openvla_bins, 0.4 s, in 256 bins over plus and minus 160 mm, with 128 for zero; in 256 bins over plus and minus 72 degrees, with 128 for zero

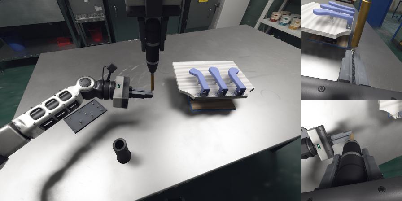R 5 -144 354, 0 67 74, 100 -3 2, 37. L -6 -23 485, 98 9 20, 7 74 -67, 2. Base. Head -4 48. Camera 1222, 0 -67 -74

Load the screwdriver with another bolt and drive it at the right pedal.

128 133 133 128 128 128 62 128 128 128 128 128 128 0 128 128 128 128 128
